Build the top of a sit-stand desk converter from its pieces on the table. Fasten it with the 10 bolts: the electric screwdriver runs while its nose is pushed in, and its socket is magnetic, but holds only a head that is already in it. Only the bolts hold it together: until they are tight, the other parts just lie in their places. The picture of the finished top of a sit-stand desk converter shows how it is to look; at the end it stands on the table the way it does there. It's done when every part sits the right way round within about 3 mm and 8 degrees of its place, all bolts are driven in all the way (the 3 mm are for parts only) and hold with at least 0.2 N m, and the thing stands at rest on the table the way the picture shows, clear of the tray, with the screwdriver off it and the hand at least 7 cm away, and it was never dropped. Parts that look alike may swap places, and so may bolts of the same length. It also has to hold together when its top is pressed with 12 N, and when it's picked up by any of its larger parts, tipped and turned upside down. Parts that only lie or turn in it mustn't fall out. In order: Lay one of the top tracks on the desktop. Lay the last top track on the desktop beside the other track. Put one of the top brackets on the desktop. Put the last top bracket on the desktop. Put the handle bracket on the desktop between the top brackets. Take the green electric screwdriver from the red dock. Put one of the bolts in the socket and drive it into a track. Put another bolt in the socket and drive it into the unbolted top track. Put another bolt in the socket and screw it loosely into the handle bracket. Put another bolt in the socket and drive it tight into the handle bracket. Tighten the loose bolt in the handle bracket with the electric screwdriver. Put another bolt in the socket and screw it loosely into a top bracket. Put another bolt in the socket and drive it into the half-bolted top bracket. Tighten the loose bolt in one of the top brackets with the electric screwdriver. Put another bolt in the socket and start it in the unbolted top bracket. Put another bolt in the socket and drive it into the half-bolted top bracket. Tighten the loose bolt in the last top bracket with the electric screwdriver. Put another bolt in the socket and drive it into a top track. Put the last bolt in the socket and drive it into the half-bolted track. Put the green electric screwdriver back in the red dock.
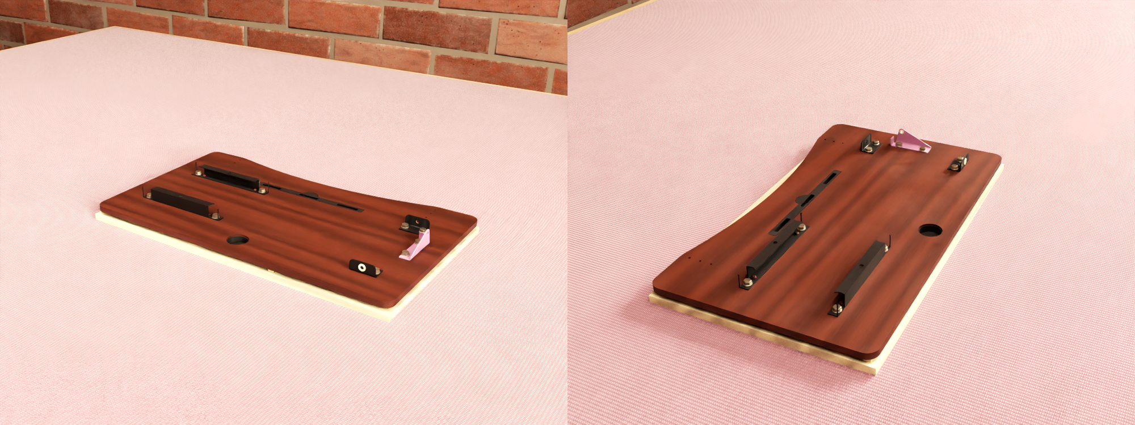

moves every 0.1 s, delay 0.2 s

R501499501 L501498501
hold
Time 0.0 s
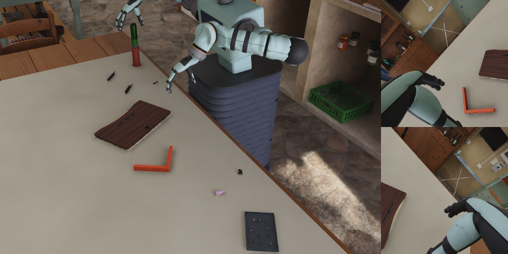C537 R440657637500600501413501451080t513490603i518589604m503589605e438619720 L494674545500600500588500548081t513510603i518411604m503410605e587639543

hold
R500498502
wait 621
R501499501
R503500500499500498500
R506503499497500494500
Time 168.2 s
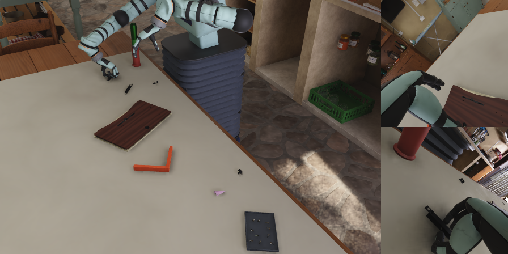C537 R399749691499600499596501473009t514524591i515555591m505537562e408696759 L457674612500600501588500547081t513510603i518411604m503410605e550639609

hold
hold
hold
R500499502
R500500502500501499500
R501501502
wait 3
Rt501500500
hold
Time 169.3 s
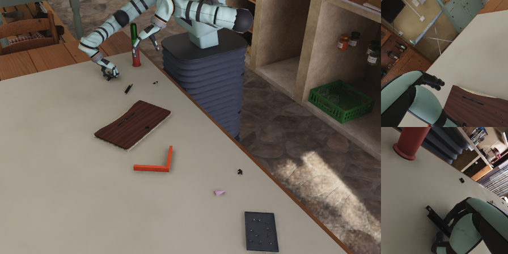C537 R399749691500600500596500472009t515524590i515555591m505537562e408696759 L457674612500600501588500547081t513510603i518411604m503410605e550639609

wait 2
Ri500501501
Rt500503500i500497501
Rt500505500i501496500
Ri501495500
Ri501495500
Ri500496500
R500498501t500501500i500496500
Rt500502500i500496500
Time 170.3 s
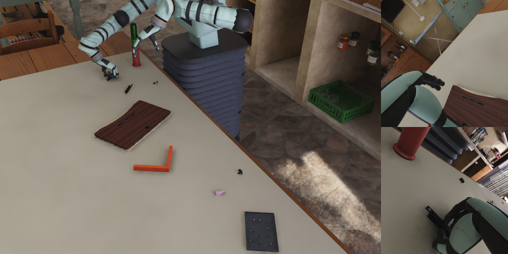C537 R399749691500600500596500472001t515529590i516549591m505536562e408696759 L457674612500600501588500547081t513510603i518411604m503410605e550639609

Rt500503500i501496500
Rt500500499i500499500
Rt500502498i500498498m500500499
Rt500504497i500497497m500500497
hold
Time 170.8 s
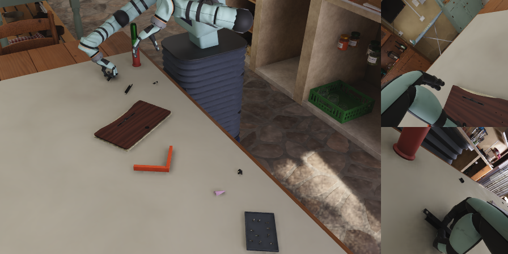C537 R399749691500600500596500472000t515529591i516546592m505536562e408696759 L457674612500600501588500547081t513510603i518411604m503410605e550639609

Rt501505498i501496498m500500497
R501499501m500500497
hold
Rm500500497
hold
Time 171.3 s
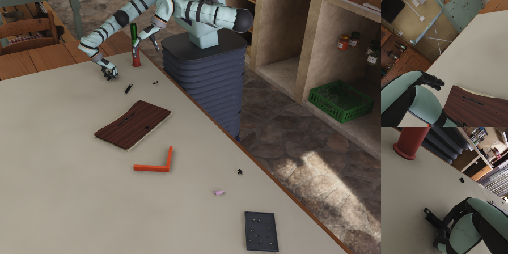C537 R399749691500600500596500472000t515530590i516546591m505537558e408696759 L457674612500600501588500547081t513510603i518411604m503410605e550639609

Rm500500498
Rm500500498e504505498
hold
R501498502m500501498
R500497502
R500495502
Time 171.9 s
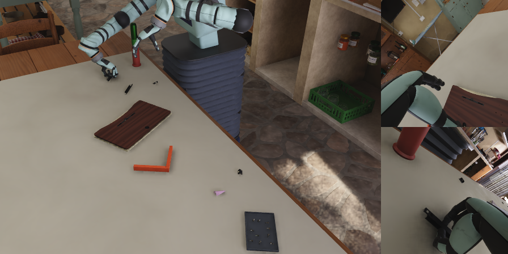C537 R399749691500600499596500472000t515530590i516546591m505537554e409697758 L457674612500600501588500547081t513510603i518411604m503410605e550639609

R501491501
R501486501
R501481501
R501476501
R500474502
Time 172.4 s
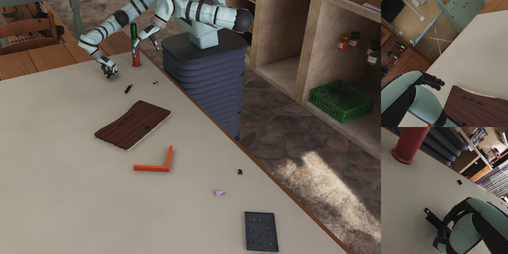C537 R399745691500600500596500472000t515530590i516546591m505538553e407696759 L457674612500600501588500547081t513510603i518411604m503410605e550639609

R500476502
R500479501
R501484501
R501490501
hold
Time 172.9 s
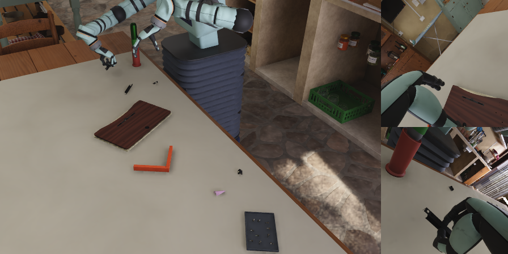C537 R399733691500600499596500472000t515530590i516546591m505538553e404691761 L457674612500600501588500547081t513510603i518411604m503410605e550639609

hold
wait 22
Ri500496499
hold
hold
hold
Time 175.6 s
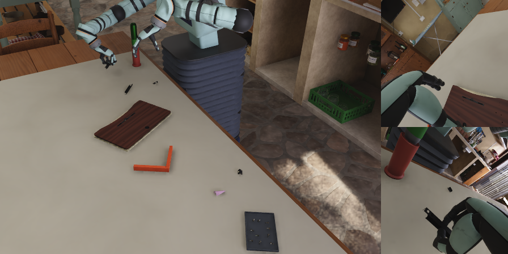C537 R399732691500600500596500472000t515530590i516546591m505538553e403690761 L457674612500600501588500547081t513510603i518411604m503410605e550639609

hold
hold
hold
hold
hold
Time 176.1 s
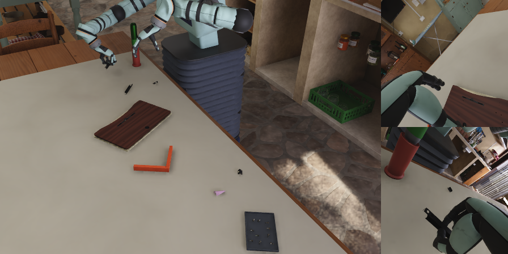C537 R399732691500600500596500472000t515530590i516545592m505538553e403690761 L457674612500600501588500547081t513510603i518411604m503410605e550639609

hold
Ri501497498
hold
hold
Rt501505498i500496498
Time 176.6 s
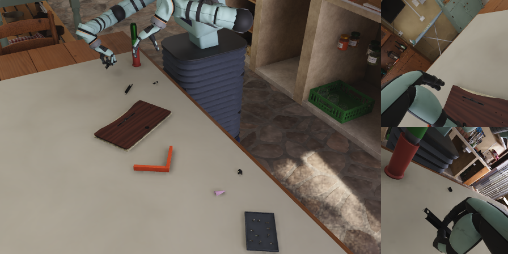C537 R399732691500600500596500472000t515530590i516545591m505538553e403690761 L457674612500600501588500547081t513510603i518411604m503410605e550639609

hold
hold
hold
Li499500500m500504500
Li498500500m500524497
Li496500500m501545480
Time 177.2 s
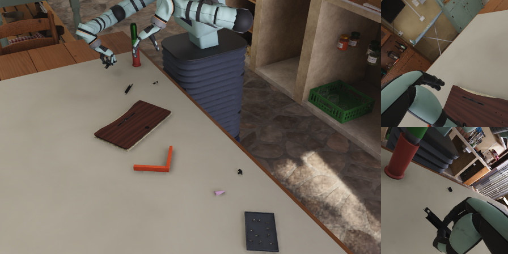C537 R399732691500600500596500472000t515530591i516545591m505538553e403690761 L457674612500600501588500547081t513510603i518411604m503411605e550639609

Li496500500m501544466
Lm501527463
Lm500509479
Lm501502493
Lm500501496
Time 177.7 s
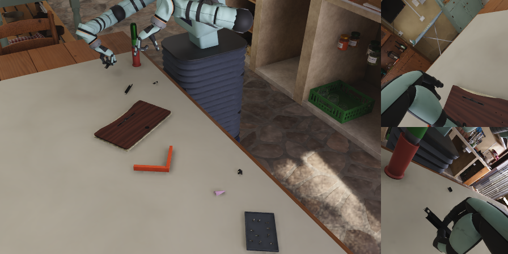C537 R399732691500600500596500472000t515530591i516545591m505538553e403690761 L457674612500600501588500547061t513510603i513412604m505462569e550639609

hold
hold
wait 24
Li500501500
R500498502499501500500 L500500503501500501500t500494501i500506501
R500498502498503499500 L498503506503499501500t500491499i500511494
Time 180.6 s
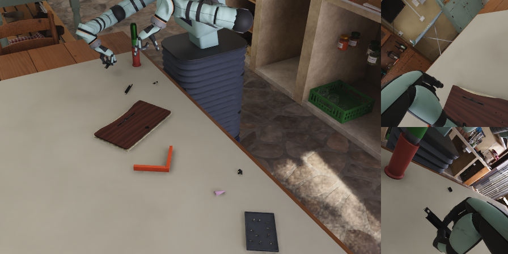C537 R399732691500600500596500472000t515530591i516545591m505538553e403690761 L457674612500600501588500547060t513511603i513412604m505464563e550639609

R500498502497506498500 L494507511505497503500t500488495i500510491
R499499502496509496500 L489511515508496504500t500487489i500508488
R499498502495512495500 L486515519511496505500t500489488i500508490
R499498503494514494500 L483518523514495507500t500489491i500510494
R498498503493515494500 L482520524515494507500t501490496i501510497
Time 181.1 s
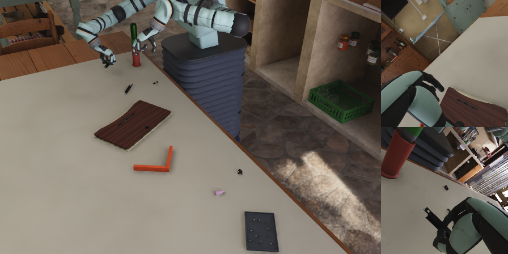C537 R398731691503600495593495464000t515530591i516545591m505538553e403692765 L453677616496600509586499551038t513496599i513428597m505464563e548644607

R498498503493515493500 L481521525515494507500t501490498i501506499
R498498503493515492500 L481521525515494507500t501490500i501505500
R499499503493515492500 L481521524515494506500t501493500i501505500
R499499503494515492500 L481521525516495506500t499503499i500503499m500500499
R498498503495515491500 L481521525516495506500t500497498i501509497m500500498
